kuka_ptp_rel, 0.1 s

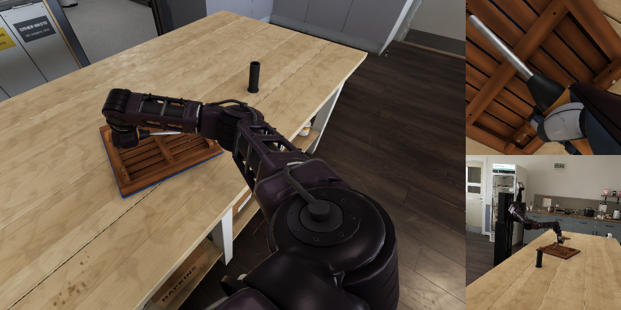R joints 61 38 -60 79 49 -71 -121, 654 -237 831, 88 -24 -42, -34 31 -89, 0, tips 31 51 88, 16 30 68, 5 25 65, -7 21 62, -18 23 63. Torso joints 584. Base. Head -51 50. Camera 101 -62 1300, 41 -50 -77, -77 -63 0

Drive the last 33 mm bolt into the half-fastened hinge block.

PTP_REL {A1 -0.28, A2 -0.21, A3 -0.15, A4 -0.52, A5 -0.27, A6 0.36, A7 0.03}
